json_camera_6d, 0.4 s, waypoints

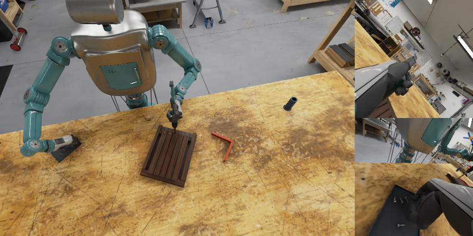R -609 158 1051, -5 44 90, 80 -51 30, 2, tips 18 34 106, 18 60 108, 6 44 74. L -63 10 834, -73 52 -45, -69 -56 46, 0, tips 65 -95 80, 22 -32 67, 5 -28 64. Base. Camera 961, -3 -54 -84
{"right": {"position": [-0.609, 0.158, 1.051], "rotation": [-0.593, -0.735, 0.328, 0.804, -0.514, 0.300], "gripper": 0.002, "thumb": [0.018, 0.034, 0.106], "index": [0.018, 0.060, 0.108], "middle": [0.006, 0.044, 0.074]}, "left": {"position": [-0.063, 0.010, 0.834], "rotation": [0.015, -0.643, -0.766, -0.687, -0.563, 0.460], "gripper": 0.000, "thumb": [0.065, -0.095, 0.080], "index": [0.022, -0.032, 0.067], "middle": [0.005, -0.028, 0.064]}, "base": [0.000, 0.000, 0.000]}

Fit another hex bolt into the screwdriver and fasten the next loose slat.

{"right": {"position": [-0.609, 0.158, 1.051], "rotation": [-0.591, -0.737, 0.328, 0.805, -0.512, 0.301], "gripper": 0.002, "thumb": [0.018, 0.035, 0.106], "index": [0.019, 0.059, 0.108], "middle": [0.006, 0.044, 0.074]}, "left": {"position": [-0.062, 0.012, 0.838], "rotation": [0.009, -0.640, -0.768, -0.686, -0.563, 0.460], "gripper": 0.000, "thumb": [0.065, -0.096, 0.080], "index": [0.022, -0.036, 0.062], "middle": [0.005, -0.034, 0.058]}, "base": [0.000, 0.000, 0.000]}
